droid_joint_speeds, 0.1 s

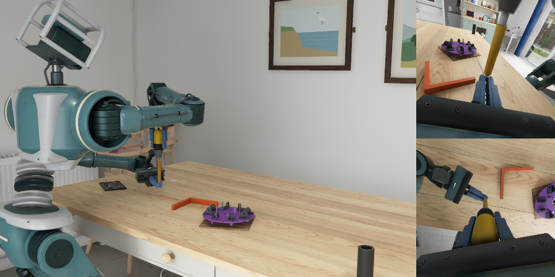R joints 91 10 -80 84 -90 101 50, 458 16 243, 0 0 -100, 41 -91 0, 36. L joints 45 24 -55 61 128 -81 83, 462 24 85, -34 -92 -21, -94 35 0, 4. Torso joints 370. Base. Camera -783 -1405 543, 72 68 -14, 68 -73 0

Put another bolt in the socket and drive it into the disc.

[0.00, 0.00, 0.00, -0.01, 0.00, 0.00, -0.01, 1.00, 0.02, 0.03, 0.01, 0.09, 0.01, 0.02, 0.08, 1.00, 0.000, 0.000, 0.000, 0.00]
